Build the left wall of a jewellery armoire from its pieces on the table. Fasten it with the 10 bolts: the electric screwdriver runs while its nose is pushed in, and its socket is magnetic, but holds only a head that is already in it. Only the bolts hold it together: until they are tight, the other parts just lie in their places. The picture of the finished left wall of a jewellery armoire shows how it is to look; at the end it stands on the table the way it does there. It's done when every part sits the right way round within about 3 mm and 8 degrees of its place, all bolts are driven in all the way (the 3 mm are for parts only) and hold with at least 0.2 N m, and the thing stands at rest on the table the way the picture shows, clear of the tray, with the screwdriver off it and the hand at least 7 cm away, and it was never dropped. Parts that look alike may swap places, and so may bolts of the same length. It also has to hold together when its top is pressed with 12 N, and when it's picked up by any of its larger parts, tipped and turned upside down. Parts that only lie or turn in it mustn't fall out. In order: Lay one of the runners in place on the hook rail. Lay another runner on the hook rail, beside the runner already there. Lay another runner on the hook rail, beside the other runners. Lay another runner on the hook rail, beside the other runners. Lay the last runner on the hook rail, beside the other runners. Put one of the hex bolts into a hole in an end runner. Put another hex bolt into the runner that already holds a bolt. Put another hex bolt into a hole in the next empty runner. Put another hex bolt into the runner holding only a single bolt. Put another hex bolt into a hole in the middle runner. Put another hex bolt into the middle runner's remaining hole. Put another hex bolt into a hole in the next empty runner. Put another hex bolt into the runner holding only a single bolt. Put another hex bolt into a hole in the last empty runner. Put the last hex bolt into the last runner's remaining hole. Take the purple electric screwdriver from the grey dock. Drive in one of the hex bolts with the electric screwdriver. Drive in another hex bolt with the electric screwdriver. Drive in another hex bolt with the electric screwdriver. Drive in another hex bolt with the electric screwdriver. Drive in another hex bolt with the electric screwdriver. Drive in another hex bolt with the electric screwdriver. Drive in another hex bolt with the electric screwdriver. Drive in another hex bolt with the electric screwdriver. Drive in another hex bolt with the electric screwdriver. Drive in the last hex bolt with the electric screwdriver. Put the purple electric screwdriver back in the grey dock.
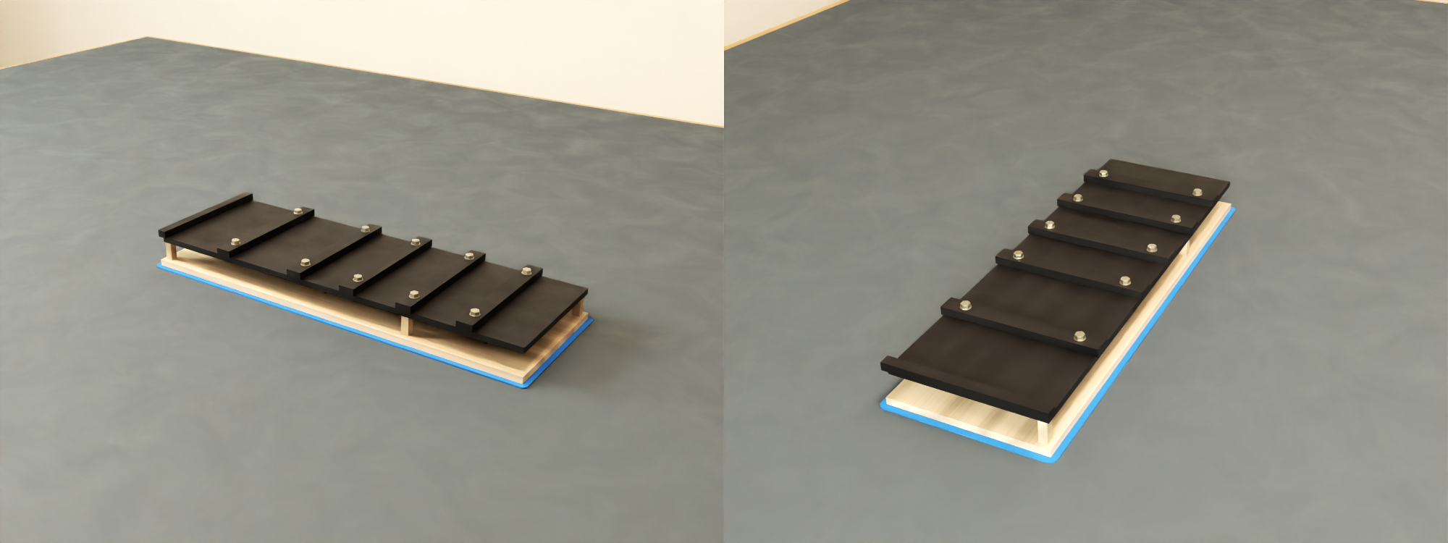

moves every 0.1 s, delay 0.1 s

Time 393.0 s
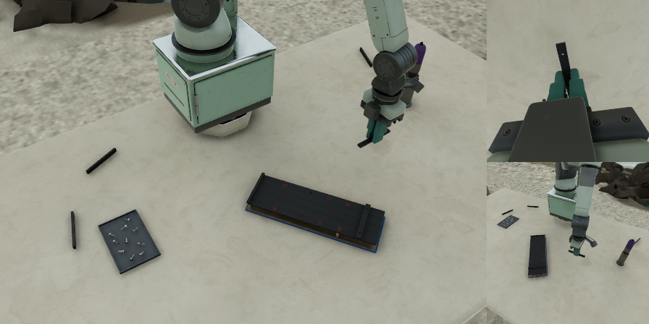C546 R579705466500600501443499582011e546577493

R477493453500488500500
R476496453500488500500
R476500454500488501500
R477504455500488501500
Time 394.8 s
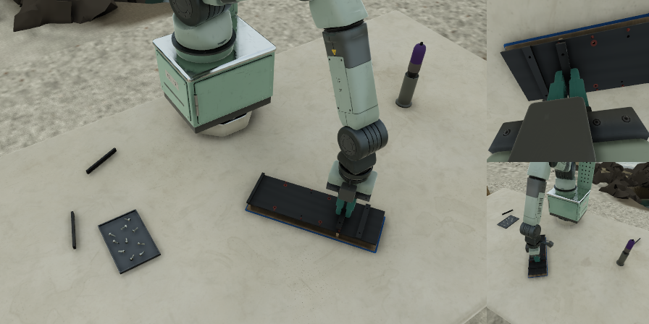C546 R555715416499600501408499540011e530588453

R501502499
R501503498
R500504499
R499505500
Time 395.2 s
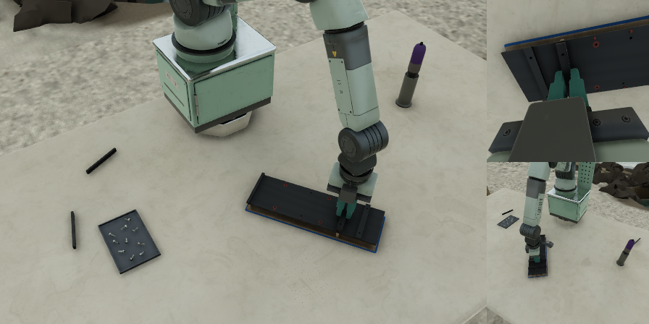C546 R555716416499600501408499539011e530589453

R499504500
R500504500
R500504500
R500503500
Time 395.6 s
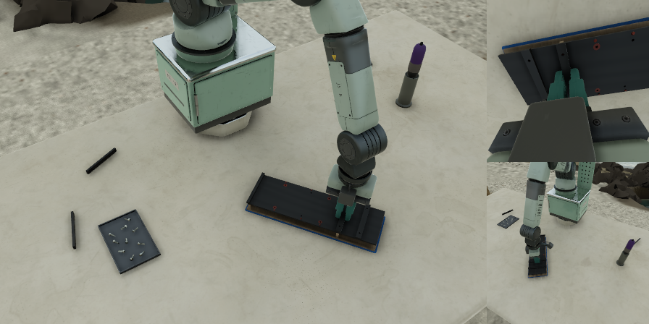C546 R555718416499600501408499539011e530590452

hold
hold
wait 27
R500501500500500500515
R500500500500500500511
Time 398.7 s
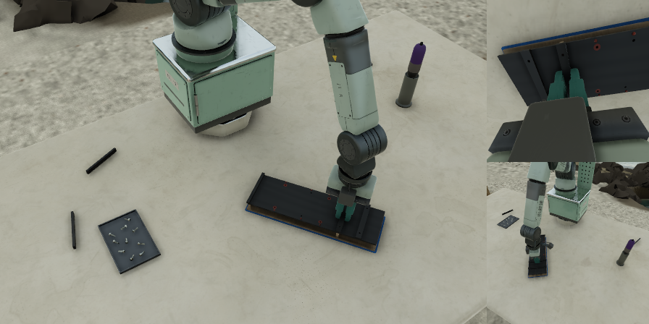C546 R555718416499600500408499539011e531590452

hold
hold
hold
R500497500
R499494500500500500506e494494498
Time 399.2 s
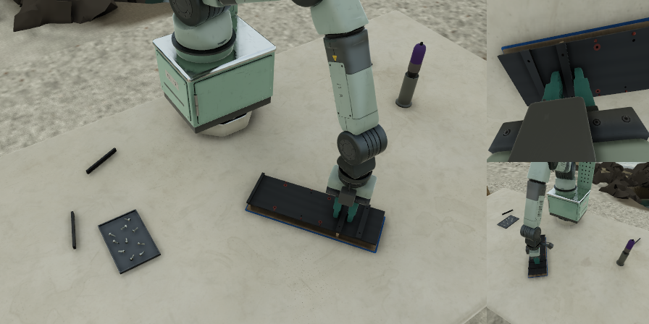C546 R555718416499600500408499539022e531590452

R496488500500498500500
R490483499500496500500
R480479499500495500500
R467479499501494500500
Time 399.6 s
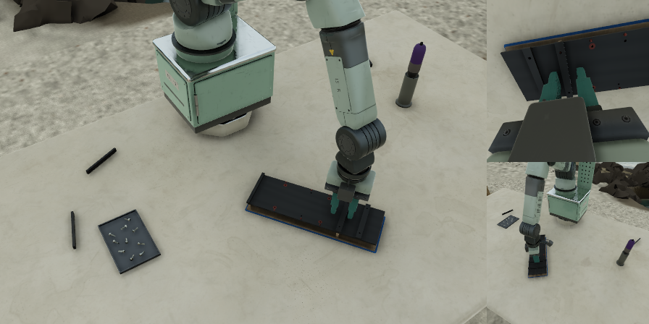C546 R553713416499600500407499536028e527586452

R457482500501493500500
R449486500500493500500
R447492500500493500500
R446495499500493500500
